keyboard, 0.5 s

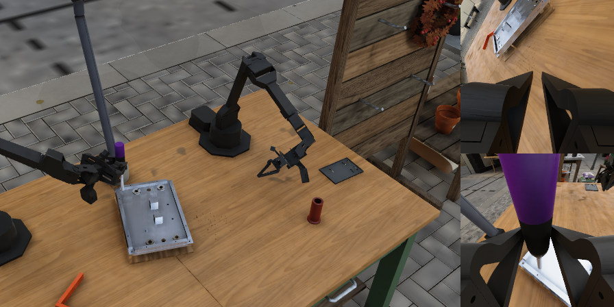R -271 1220 1439, 54 37 76, 81 0 -58, 31. L 195 1306 1512, -76 59 -27, 17 59 79, 12. Camera 2194, 4 63 78, 100 -7 0

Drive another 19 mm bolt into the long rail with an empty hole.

R> a9 f14 x10 L> d69 f15 w45 k7 l17 x1
